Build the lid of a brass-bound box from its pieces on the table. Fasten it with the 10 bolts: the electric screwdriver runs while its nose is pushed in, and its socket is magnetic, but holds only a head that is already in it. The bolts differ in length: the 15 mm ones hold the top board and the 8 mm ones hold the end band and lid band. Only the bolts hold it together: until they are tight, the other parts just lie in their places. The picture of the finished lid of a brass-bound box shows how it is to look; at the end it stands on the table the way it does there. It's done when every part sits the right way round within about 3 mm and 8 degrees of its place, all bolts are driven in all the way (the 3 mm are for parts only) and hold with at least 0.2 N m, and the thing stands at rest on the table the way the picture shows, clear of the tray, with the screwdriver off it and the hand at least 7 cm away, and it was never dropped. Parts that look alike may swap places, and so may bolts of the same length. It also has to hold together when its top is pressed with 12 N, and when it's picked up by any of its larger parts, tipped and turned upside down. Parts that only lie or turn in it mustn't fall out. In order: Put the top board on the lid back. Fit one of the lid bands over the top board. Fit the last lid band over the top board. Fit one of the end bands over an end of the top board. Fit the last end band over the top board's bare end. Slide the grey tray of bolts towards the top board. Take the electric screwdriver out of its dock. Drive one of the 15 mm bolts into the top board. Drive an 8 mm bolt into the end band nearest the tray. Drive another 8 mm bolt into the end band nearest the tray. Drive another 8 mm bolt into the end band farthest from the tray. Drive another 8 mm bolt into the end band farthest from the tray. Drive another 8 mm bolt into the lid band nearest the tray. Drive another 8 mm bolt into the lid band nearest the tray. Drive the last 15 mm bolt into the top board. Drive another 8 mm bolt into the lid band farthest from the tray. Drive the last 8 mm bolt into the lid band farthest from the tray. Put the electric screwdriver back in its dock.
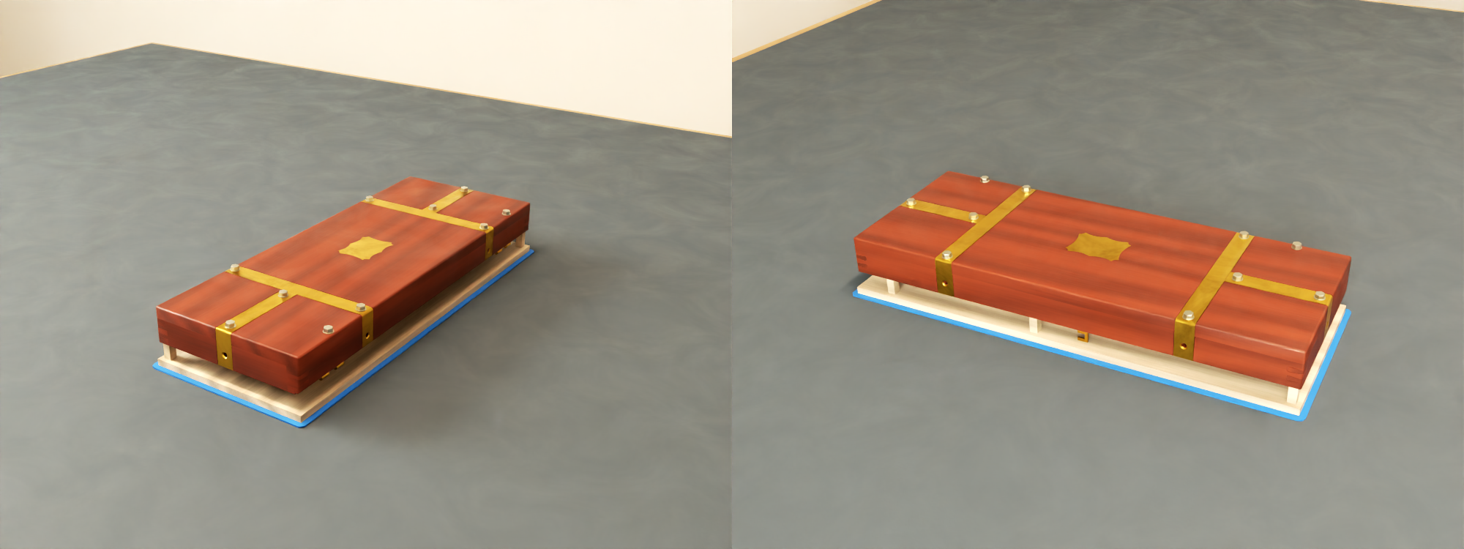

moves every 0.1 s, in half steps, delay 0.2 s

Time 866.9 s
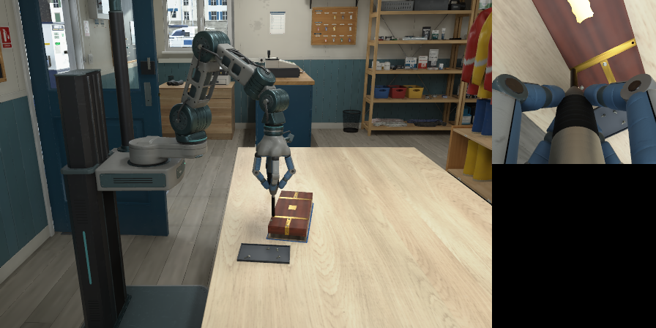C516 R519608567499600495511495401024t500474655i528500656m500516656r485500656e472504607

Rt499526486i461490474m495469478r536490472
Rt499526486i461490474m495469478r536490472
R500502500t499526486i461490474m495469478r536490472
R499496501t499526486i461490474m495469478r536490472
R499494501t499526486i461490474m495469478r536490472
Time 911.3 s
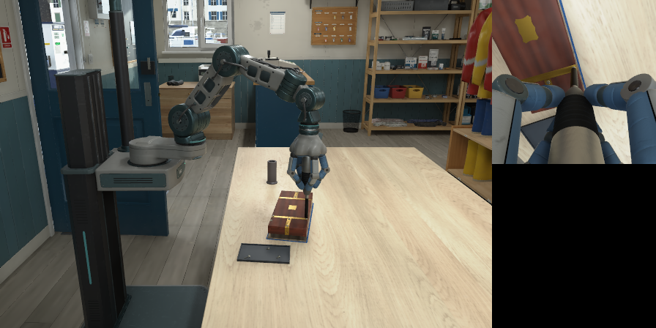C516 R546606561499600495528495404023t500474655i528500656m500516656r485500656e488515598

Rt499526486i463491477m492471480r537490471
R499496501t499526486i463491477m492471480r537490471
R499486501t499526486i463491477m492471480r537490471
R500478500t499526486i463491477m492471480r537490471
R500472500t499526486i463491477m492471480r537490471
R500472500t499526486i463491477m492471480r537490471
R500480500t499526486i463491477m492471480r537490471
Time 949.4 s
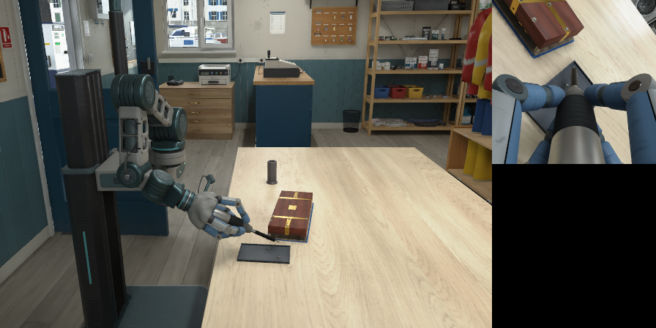C516 R495622530582557507509500400023t500474655i528500656m500516656r485500656e431519548

R538438549490486536500t499526486i462491476m492471480r536490472
R541458574489486529500t499526486i462491475m492471480r536490472
R543472591489486526500t499526486i462491475m492471480r537490471
R543478599489484526500t499526486i462491475m492471480r537490471
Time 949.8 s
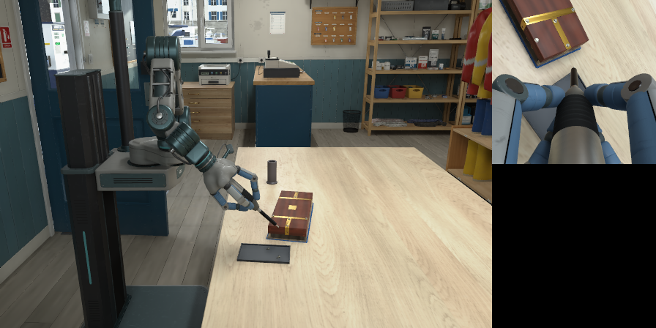C516 R502607538562578509519497402023t500474655i528500656m500516656r485500656e444504575

R542480601489484526500t499526486i462491475m492471480r536490471
R542482601488484525500t499526486i462491475m492471480r536490472
R542482601488484525500t499526486i462491475m492471480r536490471
R544484601489484524500t499526486i462491475m492471480r537490471
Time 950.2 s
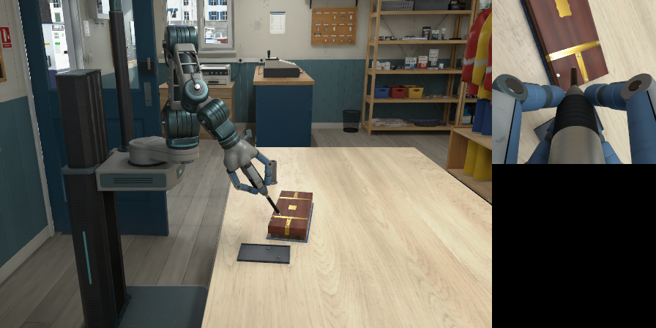C516 R511604559546588508531493405023t500474655i528500656m500516656r485500656e451499599

R546486602491484525500t499526486i462491475m492471480r537490471
R546488605489484526500t499526486i462491475m492471480r537490471
R547488606488484525500t499526486i462491475m492471480r536490472
R546490608488484525500t499526486i462491475m492471480r536490472
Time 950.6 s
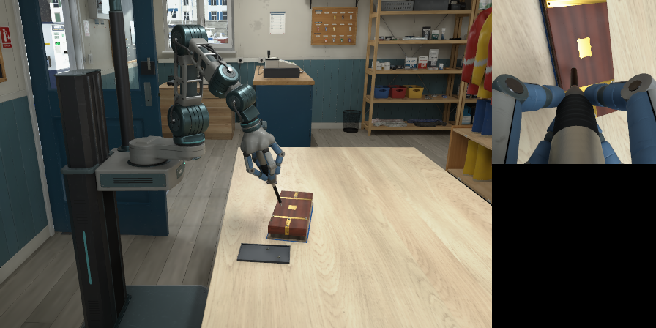C516 R519601580528596505543492410023t500474655i528500656m500516656r485500656e455499615

R546492605489486524500t499526486i462491475m492471480r537490471
R543494602491486522500t499526486i462491475m492471480r537490471
R535496588491488519500t499526486i462491475m492471480r537490471
R526498566494490514500t499526486i462491475m492471480r536490471
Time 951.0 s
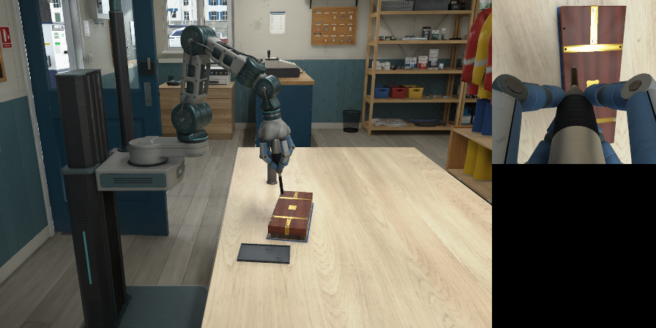C516 R528600602510599499554494416023t500474655i528500656m500516656r485500656e464500625

R516498537497494508500t499526486i462491475m492471480r537490471
R505498514t499526486i462491475m492471480r537490471
Rt499526486i462491475m492471480r537490471
Rt499526486i462491475m492471480r537490471
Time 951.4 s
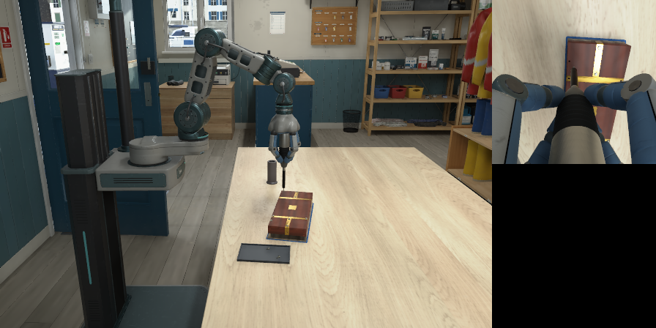C516 R533600614500600495559496420023t500474655i528500656m500516656r485500656e470501630

Rt499526486i462491475m492471480r537490471
Rt499526486i462492475m492471480r537490471
Rt499526486i462492475m492471480r537490471
Rt499526486i462492475m492471480r537490471
Rt499526486i462492475m492471480r537490471
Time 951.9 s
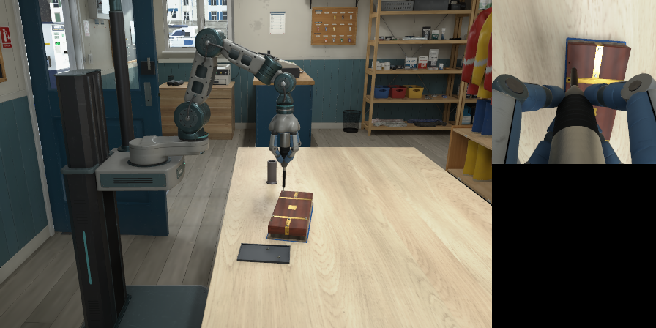C516 R533600614501600495559496420023t500474655i528500656m500516656r485500656e469501630

Rt499526486i462492475m493471480r537490471
Rt499526486i462492475m493471480r537490471
Rt499526486i462492475m493471480r537490471
Rt499526486i462492475m493471480r537490471
Rt499526486i462492475m493471480r537490471
Rt499526486i462492475m493471480r537490471
Rt499526486i462492475m493471480r537490471
Rt499526486i462492475m493471480r537490471
Rt499526486i462492475m493471480r537490471
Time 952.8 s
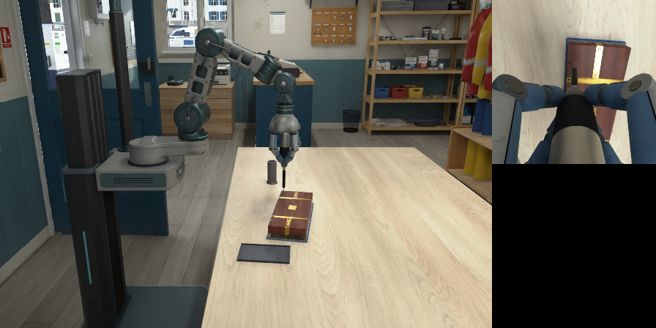C516 R533600614501600495559496420023t500474655i528500656m500516656r485500656e469501630

Rt499526486i462492475m493471480r537490471
Rt499526486i462492475m493471480r537490471
Rt499526486i462492475m493471480r537490471
Rt499526486i462492475m493471480r537490471
Rt499526486i462492475m493471480r537490471
Rt499526486i462492475m493471480r537490471
Rt499526486i462492475m493471480r537490471
R499498501t499526486i462492475m493471480r537490471
R493502507t499526486i462492475m493471480r537490471
R488506511499500499500t499526486i462492475m493471480r537490471
R490506510t499526486i462492475m493471480r537490471
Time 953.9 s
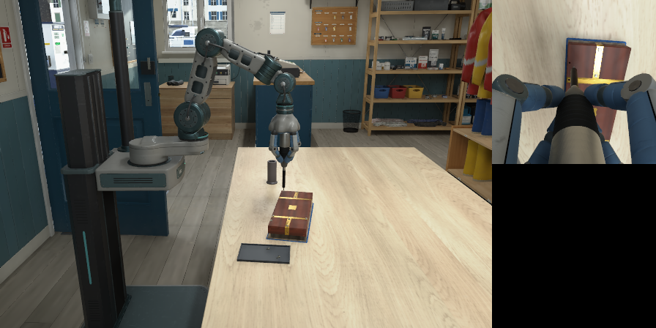C516 R532601615501600495559496420023t500474655i528500656m500516656r485500656e469501630

R496504504t499526486i462492475m493471480r537490471
R500504500t499526486i462492475m493471480r537490471
R500506500t499526486i462492475m493471480r537490471
R500506500t499526486i462492475m493471480r537490471
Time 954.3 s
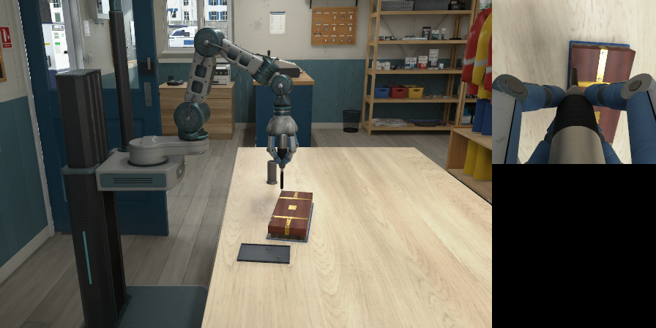C516 R531602616501600494559495420023t500474655i528500656m500516656r485500656e469501631

R500504500t499526486i461492475m493471480r537490471
R500504500t499526486i462492475m493471480r536490472
R499506501t499526486i462492475m493471480r536490472
Rt499526486i462492475m493471480r537490471
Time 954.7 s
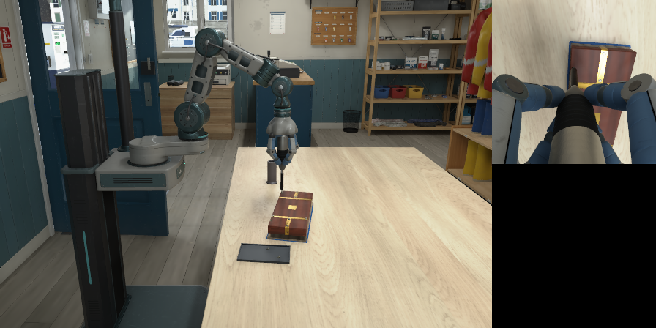C516 R531603616501600495559495420023t500474655i528500656m500516656r485500656e469501631

Rt499526486i461492475m493471480r537490471
Rt499526486i461492475m493471480r536490472
Rt499526486i461492475m493471480r536490472
Rt499526486i461492475m493471480r536490472
Rt499526486i461492475m493471480r537490471
Rt499526486i461492475m493471480r537490471
Rt499526486i461492475m493471480r536490472
Rt499526486i461492475m493471480r536490472
R500502503t499526486i461492475m493471480r536490472
R500500503t499526486i461492474m493471480r537490471
R497500503t499526486i461492475m493471480r537490472
Rt499526486i461492475m493471480r536490472
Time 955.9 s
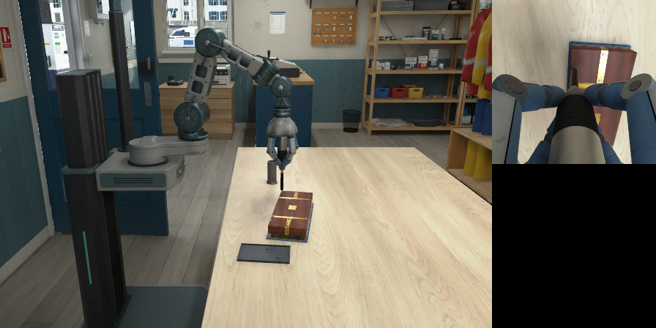C516 R531603616501600494559495420023t500474655i528500656m500516656r485500656e469501631

R497500500t499526486i461492475m493471480r536490472
R497500497t499526486i461492475m493471480r537490471
Rt499526486i461492475m493471480r537490471
R500500494t499526486i461492474m493471480r537490471
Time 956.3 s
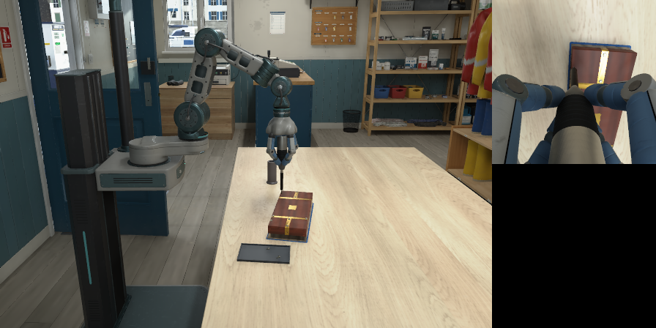C516 R531603617502600494559495420023t500474655i528500656m500516656r485500656e469501631

R503500497t499526486i461492474m493471480r537490471
R504498499t499526486i461492474m493471480r537490471
R504498502t499526486i461492474m493471480r537490471
R504498504t499526486i461492474m493471480r537490471
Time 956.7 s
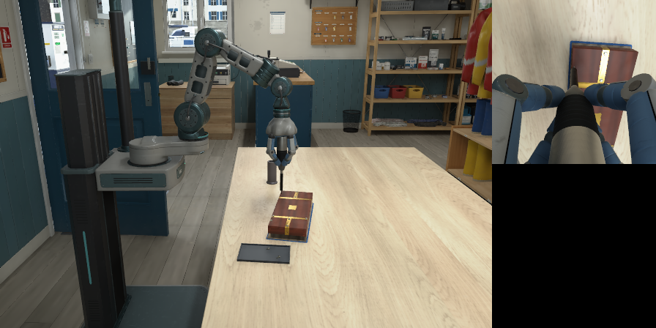C516 R531604616501600495559495420023t500474655i528500656m500516656r486500656e469501630

R501500504t499526486i461492474m493471480r536490471
R498498504t499526486i461492474m493471480r536490472
R496498504t499526486i461492475m493471480r536490472
R496500501t499526486i461492474m493471480r537490471
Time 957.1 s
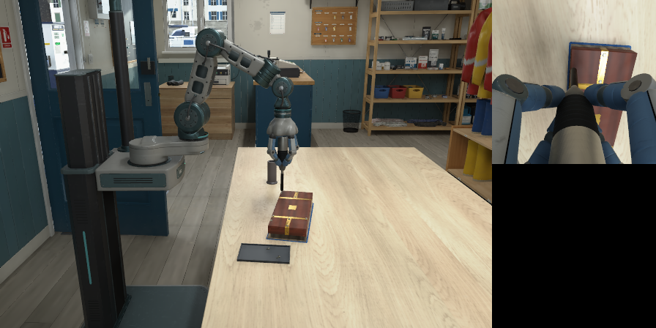C516 R531604617501600494559495420023t500474655i528500656m500516656r485500656e470501631

R496500498t499526486i461492474m493471480r537490471
R496498496t499526486i461492474m493471480r537490471
R499498496t499526486i461492475m493471480r536490472
R502500496t499526486i461492474m493471480r537490471
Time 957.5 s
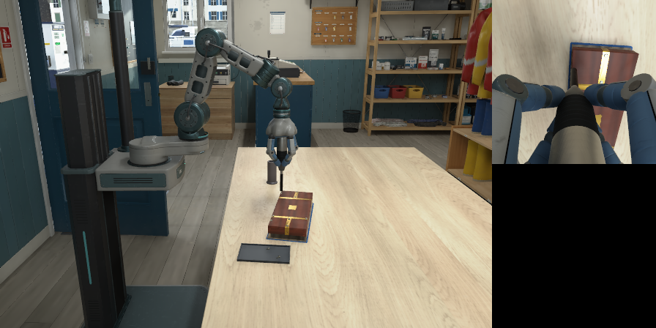C516 R530604617501600494559495420023t500474655i528500656m500516656r486500656e469501631

R503500497t499526486i461492474m493471480r537490471
R503498500t499526486i461492474m493471480r537490471
R501498501t499526486i461492474m493471480r537490471
R500500503t499526486i461492474m493471480r537490471
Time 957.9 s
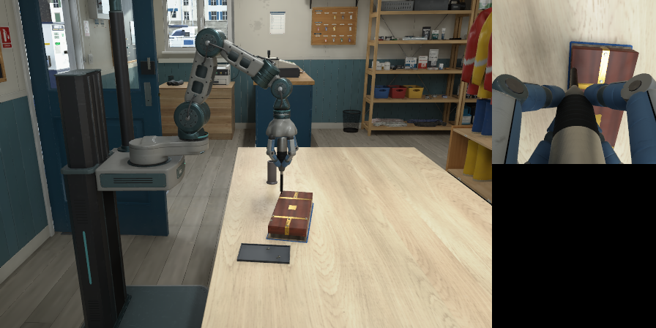C516 R531605616501600495559495420023t500474655i528500656m500516656r486500656e470501630

Rt499526486i461492474m493471480r536490471
Rt499526486i461492474m493471480r536490472
Rt499526486i461492474m493471480r537490471
Rt499526486i461492474m493471480r537490471
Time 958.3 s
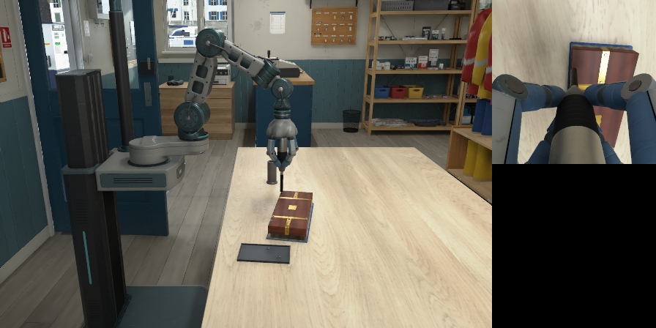C516 R531605616501600494559495420023t500474655i528500656m500516656r485500656e470501631

Rt499526486i461492474m493471480r537490471
Rt499526486i461492474m493471480r536490472
Rt499526486i461492474m493471480r536490472
R500498500501500499500t499526486i461492474m493471480r537490471
Rt499526486i461492474m493471480r537490471
R500500500t499526486i461492474m493471480r537490471
R501504501t499526486i461492474m493471480r536490472
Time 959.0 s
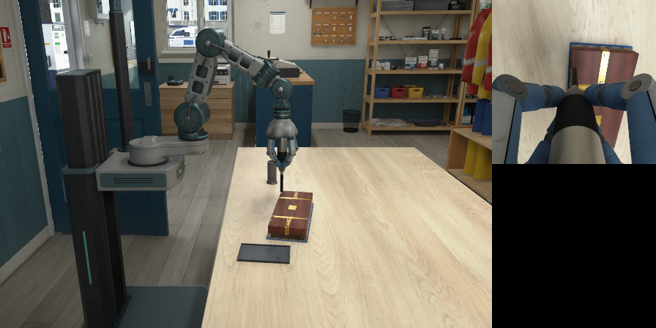C516 R531605616501600495559495420023t500474655i528500656m500516656r485500656e470501630

R500504503t499526486i461492474m493471480r536490472
R499502501t499526486i461492474m493471480r536490472
R497504500t499526486i461492474m493471480r536490472
Rt499526486i461492474m493471480r537490471
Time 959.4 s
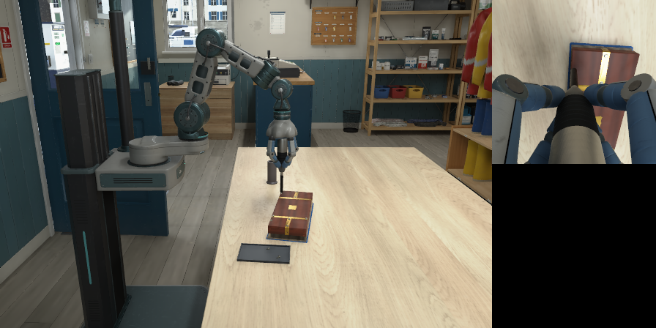C516 R531606617501600495559495420023t500474655i528500656m500516656r485500656e470502631

R499504499t499526486i461492474m493471480r537490471
R501506499t499526486i461492474m493471480r536490472
Rt499526486i461492474m493471480r536490472
R503504500t499526486i461492474m493471480r536490472
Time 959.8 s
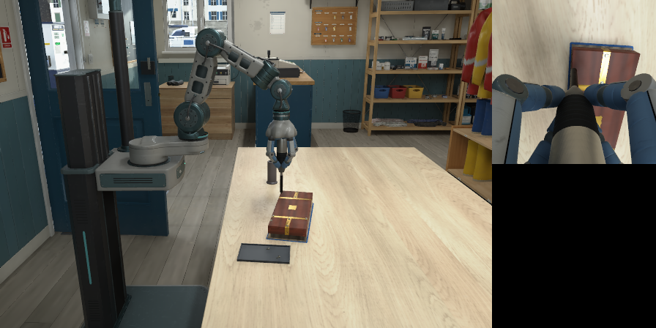C516 R530606616502600495559495420023t500474655i528500656m500516656r485500656e470502630

R503504500t499526486i461492474m493471480r537490471
Rt499526486i461492474m493471480r536490472
R503506503t499526486i461492474m493471480r536490472
R501506504t499526486i461492474m493471480r536490472
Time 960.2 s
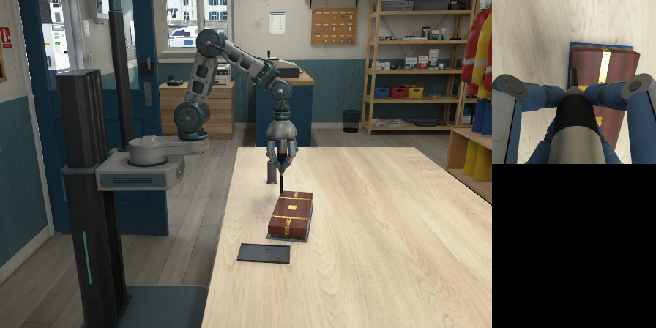C516 R531606616501600495559495420023t500474655i528500656m500516656r485500656e471502630

Rt499526486i461492474m493471480r536490472
R499504501t499526486i461492474m493471480r536490472
R497506500t499526486i461492474m493471480r536490472
Rt499526486i461492474m493471480r536490472
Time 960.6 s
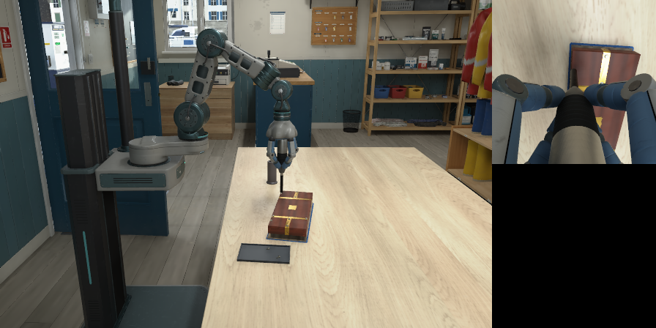C516 R531606617501600494559495420023t500474655i528500656m500516656r485500656e471502631

R499504499t499526486i461492474m493471480r536490472
R500504497t499526486i461492474m493471480r536490472
R503506497t499526486i461492474m493471480r537490471
Rt499526486i461492474m493471480r537490471
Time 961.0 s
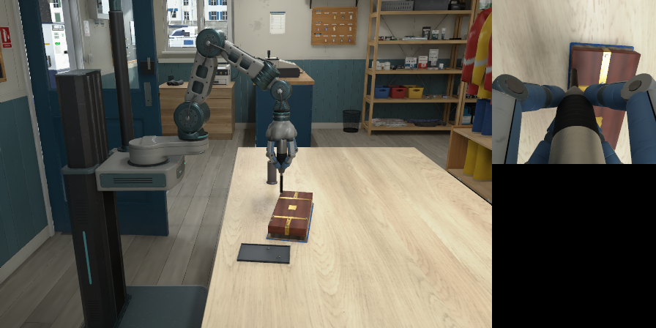C516 R530606616502600495559495420023t500474655i528500656m500516656r486500656e470502630

R503506500t499526486i461492474m493471480r536490472
R504506502t499526486i461492474m493471480r536490472
R501504501t499526486i461492474m493471480r536490472
Rt499526486i461492474m493471480r536490472
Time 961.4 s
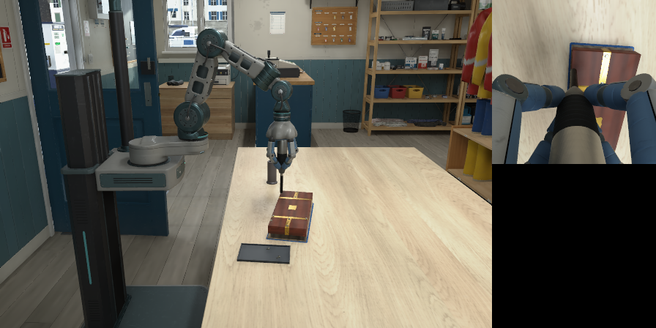C516 R531607616501600495559495420023t500474655i528500656m500516656r485500656e471502630

R499506501t499526486i461492474m493471480r536490472
Rt499526486i461492474m493471480r536490472
Rt499526486i461492474m493471480r536490472
Rt499526486i461492474m493471480r536490472
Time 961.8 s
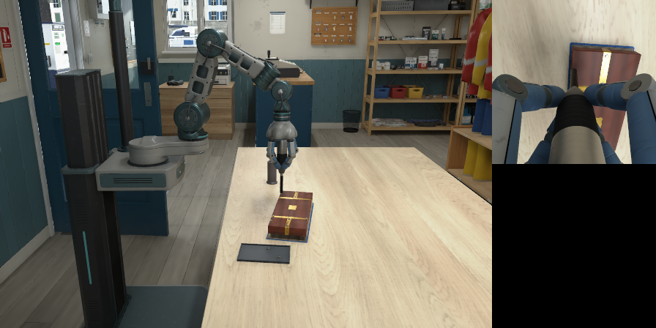C516 R531607616501600495559495420023t500474655i528500656m500516656r485500656e471502630

Rt499526486i461492474m493471480r536490472
R501506501t499526486i461492474m493471480r536490472
Rt499526486i461492474m493471480r536490472
Rt499526486i461492474m493471480r536490472
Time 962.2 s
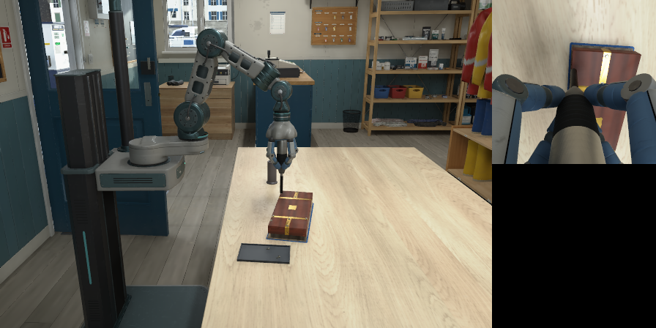C516 R531607616501600495559495420023t500474655i528500656m500516656r485500656e471502630

R500506500t499526486i461492474m493471480r536490472
Rt499526486i461492474m493471480r536490472
Rt499526486i461492474m493471480r536490472
Rt499526486i461492474m493471480r536490472
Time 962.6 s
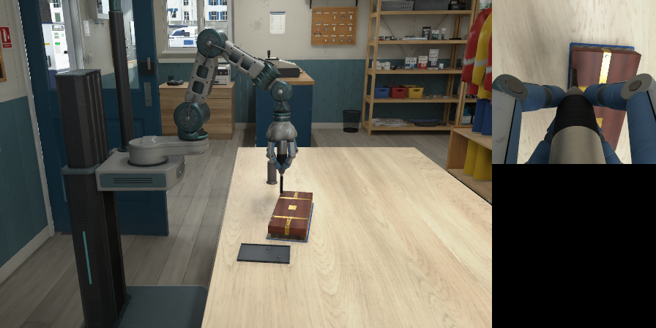C516 R531607616501600495559495420023t500474655i528500656m500516656r485500656e471502630

Rt499526486i461492474m493471480r536490472
R501506501t499526486i461492474m493471480r536490472
Rt499526486i461492474m493471480r536490472
Rt499526486i461492474m493471480r536490472
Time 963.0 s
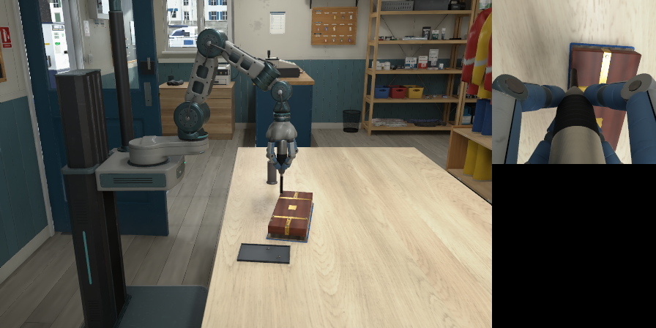C516 R531607616501600495559495420023t500474655i528500656m500516656r485500656e471502630

R500506500t499526486i461492474m493471480r536490472
Rt499526486i461492474m493471480r536490472
Rt499526486i461492474m493471480r536490472
Rt499526486i461492474m493471480r536490472
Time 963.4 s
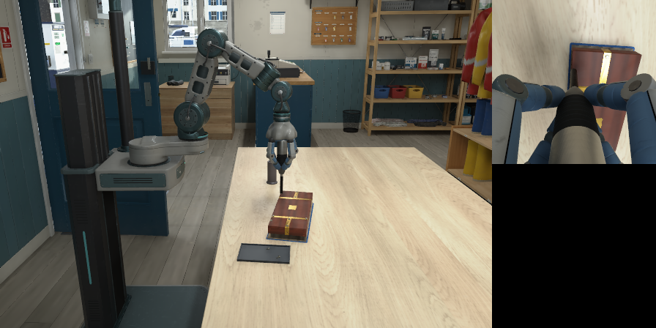C516 R531607616501600495559495420023t500474655i528500656m500516656r485500656e471502630

R501506501t499526486i461492474m493471480r536490472
Rt499526486i461492474m493471480r536490472
Rt499526486i461492474m493471480r536490472
R500506500t499526486i461492474m493471480r536490472
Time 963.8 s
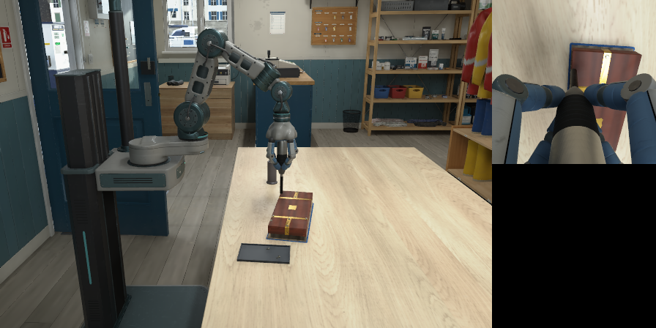C516 R531607616501600495559495420023t500474655i528500656m500516656r485500656e471502630

Rt499526486i461492474m493471480r536490472
Rt499526486i461492474m493471480r536490472
Rt499526486i461492474m493471480r536490472
R501506501t499526486i461492474m493471480r536490472
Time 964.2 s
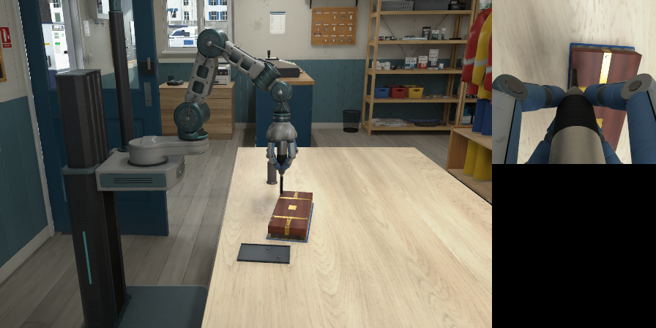C516 R531608616501600495559495420023t500474655i528500656m500516656r485500656e471502630

Rt499526486i461492474m493471480r536490472
Rt499526486i461492473m493471480r536490472
R500506500t499526486i461492473m493471480r536490472
Rt499526486i461492473m493471480r536490472
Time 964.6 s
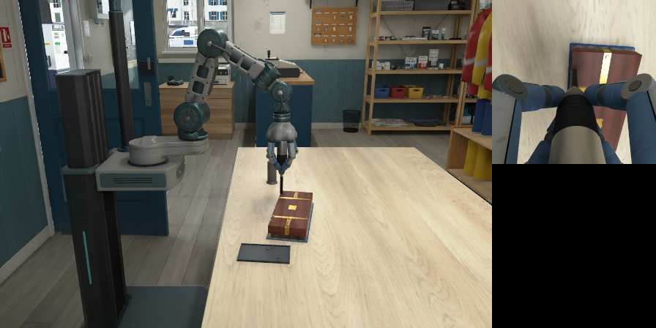C516 R531608616501600495559495420023t500474655i528500656m500516656r485500656e471502630

Rt499526486i461492474m493471480r536490472
Rt499526486i461492474m493471480r536490472
R500508500t499525486i461492473m493471480r536490472
R500506500t499525487i461492474m493471480r535490473
